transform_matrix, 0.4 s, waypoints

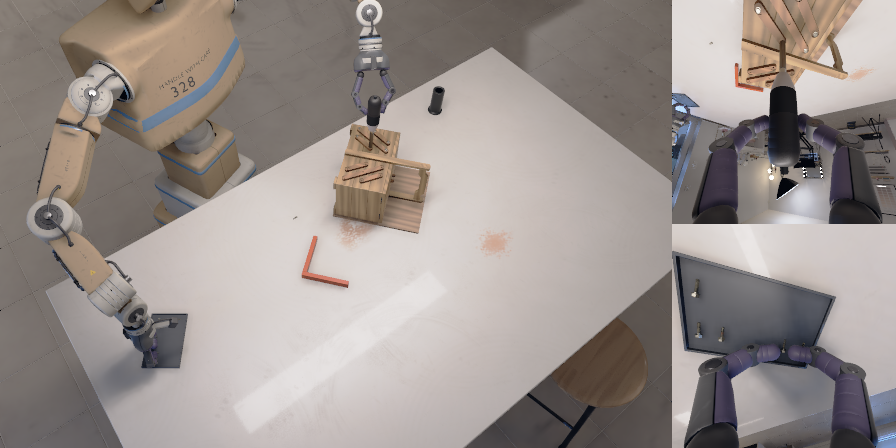R 347 -592 773, 5 -6 -100, 69 -72 8, 8, tips 0 -12 130, 0 12 130. L 535 172 1080, 40 -50 -77, 77 64 -1, 28, tips 0 22 145, 0 -23 146. Base. Camera 996 -780 2135, -28 47 -84, 85 52 0
right matrix: 0.726 0.686 0.049 0.347 0.687 -0.724 -0.058 -0.592 -0.005 0.076 -0.997 0.773; gripper: 0.008; thumb: 0.000 -0.012 0.130; index: 0.000 0.012 0.130
left matrix: -0.498 0.771 0.397 0.535 0.589 0.636 -0.498 0.172 -0.637 -0.014 -0.771 1.080; gripper: 0.028; thumb: 0.000 0.022 0.145; index: 0.000 -0.023 0.146
base: 0.000 0.000 0.000

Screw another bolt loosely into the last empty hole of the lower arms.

right matrix: 0.726 0.686 0.049 0.347 0.687 -0.724 -0.058 -0.592 -0.004 0.076 -0.997 0.773; gripper: 0.007; index: 0.000 0.011 0.131
left matrix: -0.501 0.771 0.393 0.535 0.591 0.636 -0.496 0.172 -0.632 -0.017 -0.775 1.085; gripper: 0.013; thumb: 0.000 -0.005 0.133; index: 0.000 0.018 0.123
